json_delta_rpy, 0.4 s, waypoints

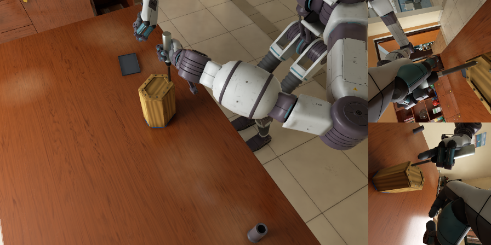R 721 -161 305, 62 -17 -77, 26 97 0, 1, tips 24 43 133, 27 74 135, 9 54 92. L 718 -8 325, 66 -65 -38, 71 70 4, 0, tips 85 -117 98, 31 -42 85, 7 -42 71. Base. Camera 962 710 1008, -26 -49 -83, -89 46 1

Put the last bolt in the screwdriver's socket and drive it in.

{"right": {"position": {"x": 0.5, "y": 0.1, "z": 0.0}, "grip": 0.01, "thumb": {"thumb_x": 0.0, "thumb_y": -0.1, "thumb_z": 0.0}, "index": {"index_x": 0.0, "index_y": 0.0, "index_z": -0.1}, "middle": {"middle_x": -0.7, "middle_y": 0.1, "middle_z": -0.6}}, "left": {"position": {"x": -0.1, "y": 0.3, "z": -3.4}, "rotation": {"roll": -0.2, "pitch": -0.2, "yaw": -0.1}, "thumb": {"thumb_x": -2.5, "thumb_y": -1.0, "thumb_z": 0.8}, "index": {"index_x": 0.9, "index_y": -1.3, "index_z": -5.9}, "middle": {"middle_x": 0.0, "middle_y": -3.2, "middle_z": -1.2}}, "base": {"forward": -0.1, "left": 0.0, "turn_left": 0.0}}
